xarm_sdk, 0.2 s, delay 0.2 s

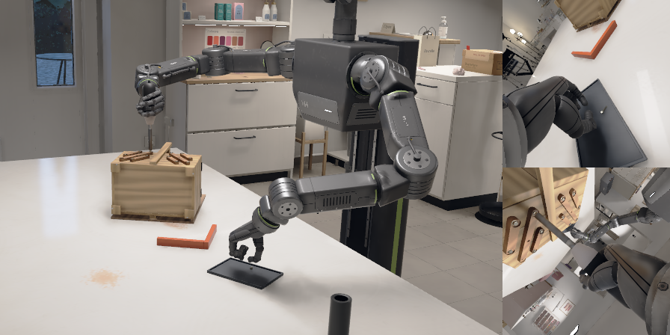R 559 -230 292, 78 59 -22, -62 76 -18, 0, tips 13 39 102, 17 47 104, 5 28 97, -11 39 103, -24 40 91. L 484 269 25, 0 0 -100, -56 83 0, 3, tips 14 -27 90, 15 -51 92, 5 -36 62, -8 -34 55, -18 -32 50. Base. Camera 1152 1484 622, -47 -84 -26, -88 48 4
right.set_servo_cartesian([559.5, -229.7, 291.9, -141.2, 73.5, -103.1])
right.set_gripper_position(0)
right.move_thumb(13.1, 39.0, 102.0)
right.move_index(17.3, 47.2, 104.1)
right.move_middle(4.6, 28.1, 97.1)
right.move_ring(-10.5, 39.1, 102.6)
right.move_little(-23.9, 40.3, 91.1)
left.set_servo_cartesian([484.2, 269.0, 25.2, -179.8, -0.1, -146.2])
left.set_gripper_position(35)
left.move_thumb(14.5, -27.5, 90.1)
left.move_index(15.1, -50.7, 91.7)
left.move_middle(5.3, -36.2, 62.1)
left.move_ring(-8.1, -33.7, 55.3)
left.move_little(-17.6, -32.4, 50.2)
base.move(0.0, 0.0, 0.0)

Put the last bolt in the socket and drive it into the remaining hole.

right.set_servo_cartesian([559.1, -229.6, 292.4, -141.7, 73.4, -103.6])
right.move_thumb(11.0, 50.5, 97.3)
right.move_index(16.8, 37.9, 100.9)
right.move_middle(4.9, 26.7, 96.7)
right.move_little(-24.6, 38.7, 90.8)
left.set_servo_cartesian([477.6, 268.3, 21.3, -179.8, -0.1, -141.9])
left.set_gripper_position(34)
left.move_thumb(14.2, -27.6, 90.1)
left.move_index(14.7, -50.4, 91.6)
left.move_middle(5.2, -36.3, 61.5)
left.move_little(-17.4, -32.4, 50.3)
base.move(0.0, -0.2, 0.0)
